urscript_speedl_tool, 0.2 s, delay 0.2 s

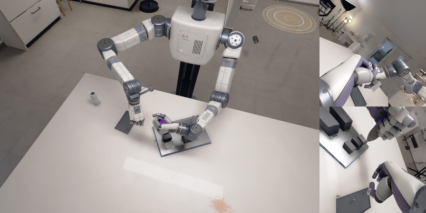R -109 896 512, -21 97 12, 39 19 -90, 4, tips 18 33 106, 18 61 108, 6 43 74, -10 40 66, -21 39 59. L -15 780 480, -68 -4 73, 71 20 68, 0, tips 38 -65 102, 20 -36 71, 6 -34 71, -9 -29 69, -21 -28 69. Base. Camera 1784, 2 83 56, 100 -2 0

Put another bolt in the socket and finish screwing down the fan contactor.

speedl(in_tool([0.000, 0.000, 0.000, 0.00, 0.00, 0.00]), a=5) # right
rq_move(246) # right
set_thumb([0.000, 0.000, 0.000]) # right
set_index([0.000, 0.000, 0.000]) # right
set_middle([0.000, 0.000, 0.000]) # right
set_ring([0.000, 0.000, 0.000]) # right
set_little([0.000, 0.000, 0.000]) # right
speedl(in_tool([-0.004, 0.006, -0.004, 0.00, 0.00, 0.00]), a=5) # left
rq_move(255) # left
set_thumb([0.000, 0.000, 0.000]) # left
set_index([0.000, 0.000, 0.000]) # left
set_middle([0.000, 0.000, 0.000]) # left
set_ring([0.000, 0.000, 0.000]) # left
set_little([0.000, 0.000, 0.000]) # left
set_base([0.000, 0.000, 0.00])
